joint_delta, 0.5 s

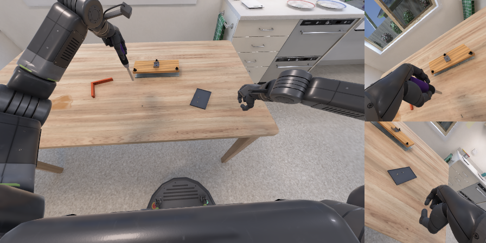R joints 110 73 -112 128 55 -62 65, 441 -286 143, 0 0 -100, 100 0 0, 2, tips 18 34 107, 18 60 108, 7 43 74, -10 40 66, -21 39 60. L joints 84 33 -53 81 46 -88 44, 652 219 268, 7 -3 -100, -99 -16 -6, 21, tips 15 -28 123, 24 -62 125, 6 -67 124, -10 -43 56, -22 -42 50. Torso joints 247. Base. Head -3 53. Camera 107 -5 561, 53 -4 -84, -6 -100 0

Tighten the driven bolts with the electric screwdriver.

R500501500501500500500501t500500500i499501500m500500499r500500500l500500501 L533463493415511459485485t501478492i499503499m499512496r500500500l500500500
